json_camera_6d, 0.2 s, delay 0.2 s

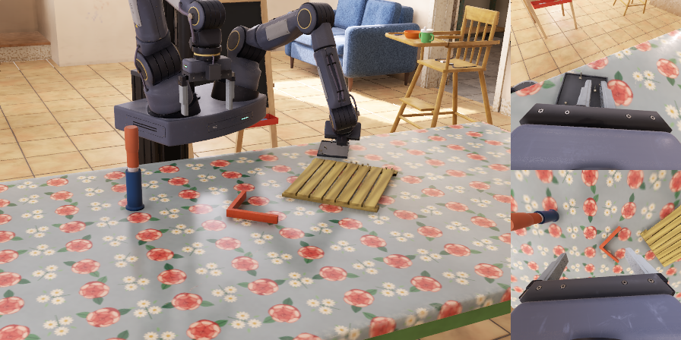R -118 -154 1586, -2 93 36, 87 -16 47, 110. L 286 -101 2128, 11 25 96, 99 7 -13, 16. Base. Camera 1446, 2 -93 -36
{"right": {"position": [-0.118, -0.154, 1.586], "rotation": [-0.495, -0.318, 0.809, 0.869, -0.161, 0.468], "gripper": 0.110}, "left": {"position": [0.286, -0.101, 2.128], "rotation": [0.101, -0.967, 0.234, 0.989, 0.072, -0.131], "gripper": 0.016}, "base": [0.000, 0.000, 0.000]}

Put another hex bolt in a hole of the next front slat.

{"right": {"position": [-0.118, -0.154, 1.586], "rotation": [-0.495, -0.318, 0.809, 0.869, -0.161, 0.468], "gripper": 0.110}, "left": {"position": [0.285, -0.093, 2.129], "rotation": [0.137, -0.964, 0.226, 0.977, 0.095, -0.189], "gripper": 0.012}, "base": [0.000, 0.000, 0.000]}
